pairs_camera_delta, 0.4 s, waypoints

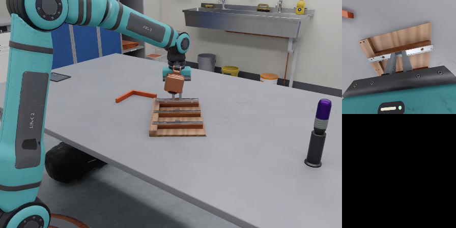R 24 -73 1327, 1 90 43, 100 -1 -1, 17. Base. Camera 526, -1 -91 -41

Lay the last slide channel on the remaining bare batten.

position x=+1 y=+8 z=+4 rotation rx=-0.4 ry=+0.2 rz=+0.5 grip=-17
